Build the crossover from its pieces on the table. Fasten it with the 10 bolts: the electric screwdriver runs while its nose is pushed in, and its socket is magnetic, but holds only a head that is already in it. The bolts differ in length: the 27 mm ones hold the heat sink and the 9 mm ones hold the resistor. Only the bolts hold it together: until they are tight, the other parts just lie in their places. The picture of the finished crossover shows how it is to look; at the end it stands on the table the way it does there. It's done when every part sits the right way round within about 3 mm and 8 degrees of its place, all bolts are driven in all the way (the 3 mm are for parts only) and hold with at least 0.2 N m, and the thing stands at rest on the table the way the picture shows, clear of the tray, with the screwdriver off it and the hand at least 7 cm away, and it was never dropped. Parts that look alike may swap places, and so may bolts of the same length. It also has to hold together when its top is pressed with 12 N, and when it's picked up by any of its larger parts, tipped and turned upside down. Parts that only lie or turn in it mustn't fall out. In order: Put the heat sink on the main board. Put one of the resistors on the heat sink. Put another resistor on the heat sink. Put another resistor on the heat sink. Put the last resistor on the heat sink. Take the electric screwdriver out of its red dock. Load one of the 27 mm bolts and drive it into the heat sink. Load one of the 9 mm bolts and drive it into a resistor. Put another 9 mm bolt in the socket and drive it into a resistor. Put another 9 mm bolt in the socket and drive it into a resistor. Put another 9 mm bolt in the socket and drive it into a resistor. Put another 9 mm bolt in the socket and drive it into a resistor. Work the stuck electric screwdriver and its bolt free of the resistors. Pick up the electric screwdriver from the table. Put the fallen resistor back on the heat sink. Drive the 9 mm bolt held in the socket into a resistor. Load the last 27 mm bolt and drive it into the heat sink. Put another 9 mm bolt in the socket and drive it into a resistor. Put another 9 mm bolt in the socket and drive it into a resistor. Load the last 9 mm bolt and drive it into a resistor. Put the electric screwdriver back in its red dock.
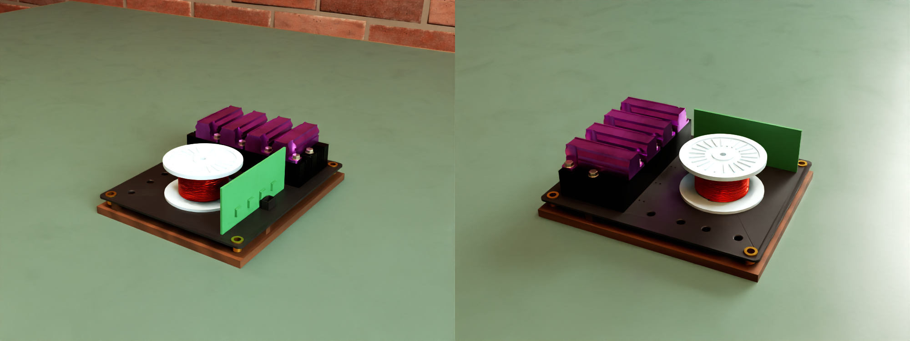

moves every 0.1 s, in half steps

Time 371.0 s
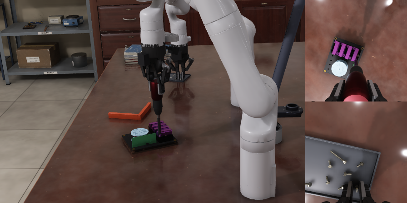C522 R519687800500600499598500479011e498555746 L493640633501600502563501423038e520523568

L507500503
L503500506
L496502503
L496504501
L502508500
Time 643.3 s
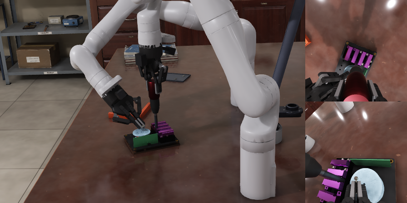C522 R478675644562567459423543452002e479581721 L491643644501600502563501423038e518526579

hold
hold
hold
hold
hold
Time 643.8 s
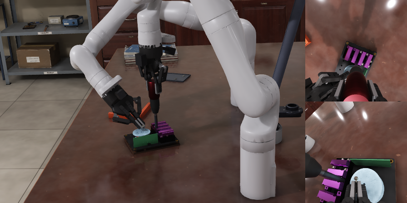C522 R478675644562567459423543452002e479581721 L491643644501600502563501423038e518526579

hold
hold
hold
hold
hold
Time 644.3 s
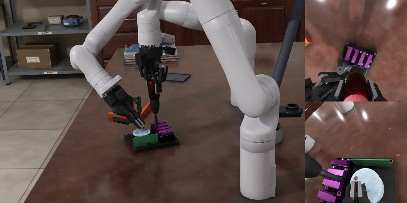C522 R478675644562567459423543452002e479581721 L491643644501600502563501423038e518526579

hold
hold
hold
hold
hold
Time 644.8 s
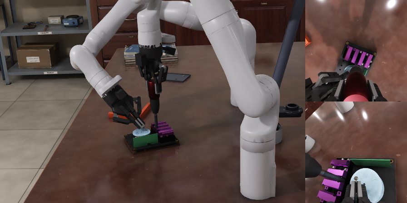C522 R478675644562567459423543452002e479581721 L491643644501600502563501422038e518526579

hold
hold
hold
hold
hold
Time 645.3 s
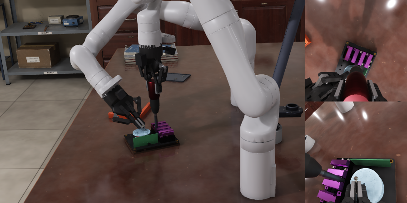C522 R478675644562567459423543452002e479581721 L491643644501600502563501422038e518526579

hold
hold
hold
hold
hold
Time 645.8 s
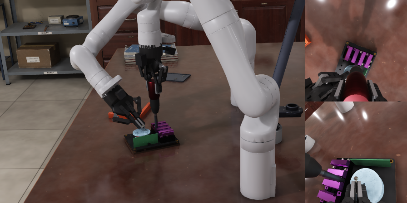C522 R478675644562567459423543452002e479581721 L491643644501600502563501422038e518526579

hold
hold
hold
hold
hold
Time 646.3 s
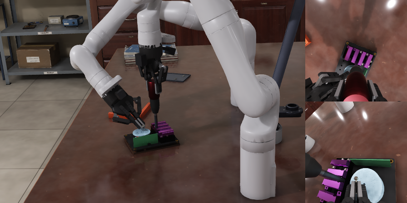C522 R478675644562567459423543452002e479581721 L491643644501600502563501422038e518526579

hold
hold
hold
hold
hold
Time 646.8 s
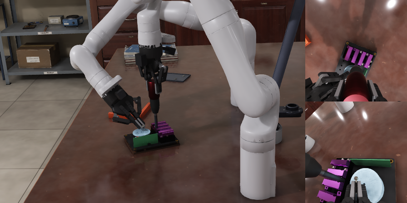C522 R478675644562567459423543452002e479581721 L491643644501600502563501423038e518526579

hold
hold
hold
hold
hold
